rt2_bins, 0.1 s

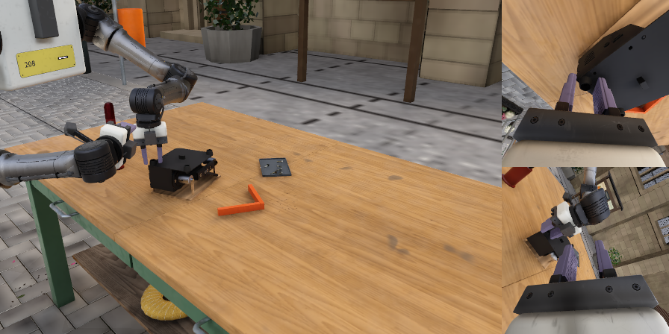R 529 -168 1010, -34 94 1, 25 8 97, 32. L 459 2 875, 0 0 -100, 76 65 0, 31. Base. Camera 1286 -961 1363, -42 82 -39, 89 45 -2

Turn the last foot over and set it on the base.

0 128 128 128 128 128 128 167 128 128 133 128 128 128 172 128 128 128
